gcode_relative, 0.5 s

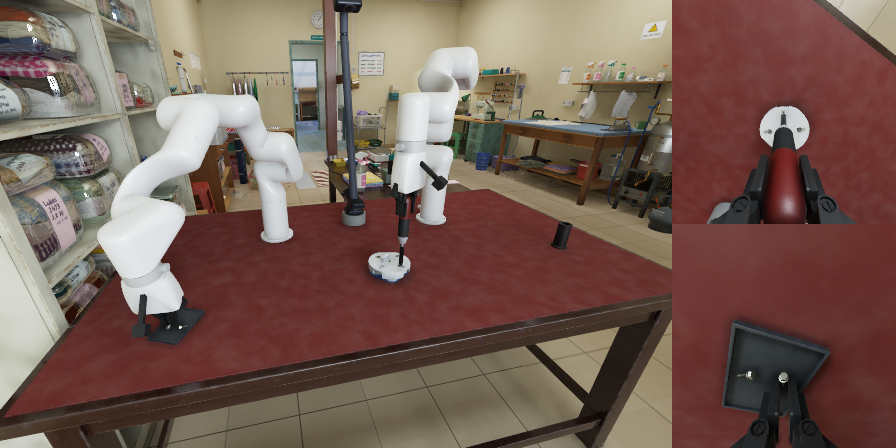R 510 -606 31, -26 2 -97, -8 -100 0, 8. L 440 25 230, 0 0 -100, 52 -85 0, 30. Camera 1170 -324 527, -89 19 -41, 21 98 -2

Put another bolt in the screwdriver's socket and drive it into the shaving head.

T1 G91 G1 X0.1 Y0.3 Z1.5 A0.0 B0.0 C0.0 S0.4
T2 G91 G1 X0.0 Y0.0 Z0.0 A0.0 B0.0 C0.0 S0.0
